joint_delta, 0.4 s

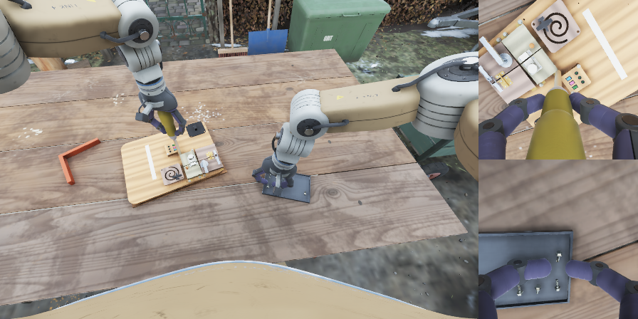R joints 84 10 -114 89 -58 -7 92, 370 -95 17, 3 12 -99, 24 96 12, 13, tips 0 -15 130, 0 14 131. L joints 100 9 -113 59 -77 19 39, 483 202 143, -2 2 -100, 17 98 1, 21, tips 0 18 144, 0 -20 145. Torso joints 500. Base. Head 0 57. Camera 89 -1 596, 54 0 -84, 0 -100 0

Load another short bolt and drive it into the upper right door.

R502500501501498502501500t500500500i500500500 L477503524489491473481486t500472486i500542475 T498 B500500500
